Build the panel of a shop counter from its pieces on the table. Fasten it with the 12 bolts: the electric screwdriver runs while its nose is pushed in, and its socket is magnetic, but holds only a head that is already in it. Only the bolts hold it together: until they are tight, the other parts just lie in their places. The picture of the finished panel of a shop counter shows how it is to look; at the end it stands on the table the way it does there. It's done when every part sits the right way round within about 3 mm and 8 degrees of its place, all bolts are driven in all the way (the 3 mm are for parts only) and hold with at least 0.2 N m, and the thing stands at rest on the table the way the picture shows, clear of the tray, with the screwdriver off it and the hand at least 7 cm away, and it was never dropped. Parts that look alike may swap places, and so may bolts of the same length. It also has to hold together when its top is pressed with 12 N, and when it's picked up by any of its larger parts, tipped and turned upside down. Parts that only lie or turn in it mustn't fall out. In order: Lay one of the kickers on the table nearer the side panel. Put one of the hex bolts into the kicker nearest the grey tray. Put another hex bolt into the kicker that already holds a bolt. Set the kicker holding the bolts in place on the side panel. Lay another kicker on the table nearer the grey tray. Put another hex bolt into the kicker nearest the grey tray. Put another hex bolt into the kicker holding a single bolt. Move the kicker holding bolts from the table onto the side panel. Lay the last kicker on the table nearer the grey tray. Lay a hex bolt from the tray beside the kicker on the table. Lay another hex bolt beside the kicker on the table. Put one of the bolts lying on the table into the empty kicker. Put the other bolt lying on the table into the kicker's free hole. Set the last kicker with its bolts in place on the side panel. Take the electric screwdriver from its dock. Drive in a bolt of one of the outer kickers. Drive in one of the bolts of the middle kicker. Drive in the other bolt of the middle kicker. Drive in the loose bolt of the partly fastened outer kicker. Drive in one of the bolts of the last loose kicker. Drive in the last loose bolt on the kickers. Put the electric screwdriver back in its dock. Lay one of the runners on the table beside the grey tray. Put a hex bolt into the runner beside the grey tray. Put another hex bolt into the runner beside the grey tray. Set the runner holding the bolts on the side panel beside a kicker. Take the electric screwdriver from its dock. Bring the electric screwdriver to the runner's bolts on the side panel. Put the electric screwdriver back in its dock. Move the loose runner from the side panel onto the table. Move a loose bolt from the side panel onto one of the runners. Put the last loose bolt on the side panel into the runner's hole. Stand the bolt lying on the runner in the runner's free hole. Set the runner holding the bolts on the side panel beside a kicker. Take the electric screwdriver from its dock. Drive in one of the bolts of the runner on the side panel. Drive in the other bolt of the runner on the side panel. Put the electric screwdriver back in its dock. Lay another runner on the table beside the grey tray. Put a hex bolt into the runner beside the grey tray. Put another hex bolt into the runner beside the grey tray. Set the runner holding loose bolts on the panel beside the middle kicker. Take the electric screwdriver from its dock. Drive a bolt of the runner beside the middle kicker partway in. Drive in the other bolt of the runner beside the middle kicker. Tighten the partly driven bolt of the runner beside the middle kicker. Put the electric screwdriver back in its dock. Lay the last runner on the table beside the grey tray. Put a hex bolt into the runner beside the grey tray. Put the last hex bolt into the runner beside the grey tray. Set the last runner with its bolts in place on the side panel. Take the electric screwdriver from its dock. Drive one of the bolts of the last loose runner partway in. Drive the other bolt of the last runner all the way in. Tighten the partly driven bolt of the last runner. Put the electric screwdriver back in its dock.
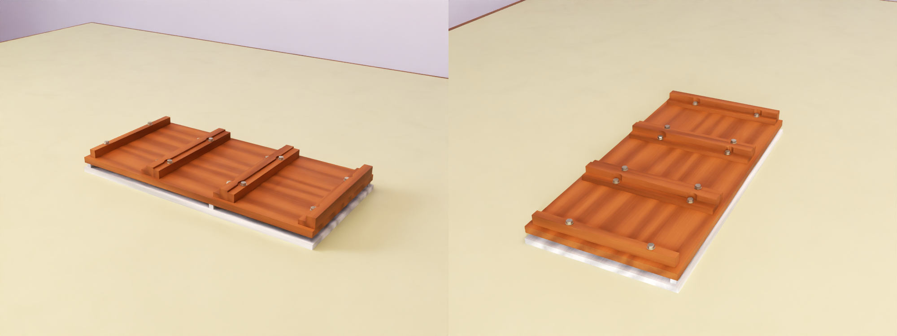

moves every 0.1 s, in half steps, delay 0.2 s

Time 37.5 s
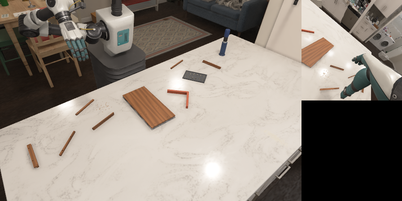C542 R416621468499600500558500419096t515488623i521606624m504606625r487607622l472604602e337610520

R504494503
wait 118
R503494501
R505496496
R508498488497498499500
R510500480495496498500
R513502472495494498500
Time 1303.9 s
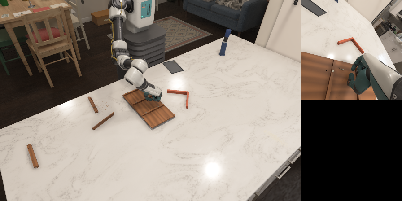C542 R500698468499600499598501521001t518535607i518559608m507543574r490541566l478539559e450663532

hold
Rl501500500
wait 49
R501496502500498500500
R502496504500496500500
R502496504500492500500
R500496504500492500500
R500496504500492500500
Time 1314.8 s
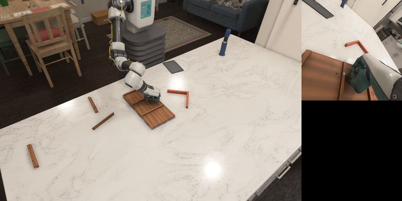C542 R500705475505600501596495528000t517539606i519552607m507544567r490541560l478540554e446668537

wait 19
R499496503t500501500i500499500l501500501
R499492503m500500501r500500501
R499482503m500500502r500500502l500499502
R495472503498502501500m500500503l500499502
R484464499496508502500r500500502l500499502
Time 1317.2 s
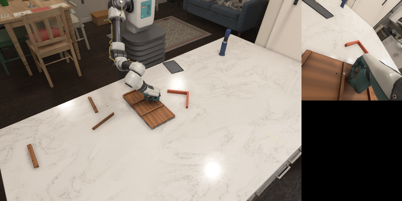C542 R500705475505600501596495527000t518539606i519553608m507544567r490541560l479541554e445668537

R471462494495514504500m499500502
R457462489493522508500t501500500r500499502l500500501
R446466483491530509500m500500502l500500501
R438476480489534510500
R433482478489536510500t499500500
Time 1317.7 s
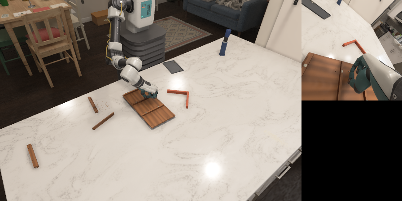C542 R493697473501600497599500516000t518539606i519553608m506544570r490541563l479539556e436668537

R432490477488536512500
R434494476488536512500l500500501
R437498474487534510500
R435500473487534510500
R435504475487534510500
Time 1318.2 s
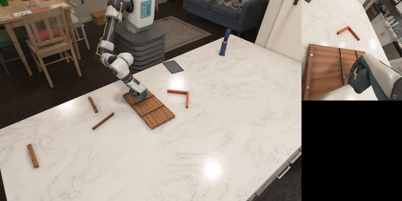C542 R476694466489599488599509486000t517539606i519552608m507544571r490540563l479539557e420666540

R434504478487536510500
R433504480487536510500
R430504482487536510500r500500501
R427506481486536509500
R428506483485536509500
